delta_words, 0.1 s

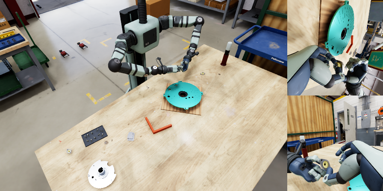R 210 832 1080, 65 43 63, 76 -36 -54, 23, tips 13 15 91, 14 64 91, 5 37 62, -9 34 55. L 229 847 1099, -65 -41 -63, 1 -84 54, 5, tips 15 -27 90, 15 -50 92, 5 -38 53, -9 -36 47. Base. Camera 983, -5 72 69, 100 7 0

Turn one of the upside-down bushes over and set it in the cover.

R right 4 down 4 away 3 tipaway 0 open 1t500500500i500500500m500500500r500500500 L right 0 close 5t501495498i501505498m500500500r500500500
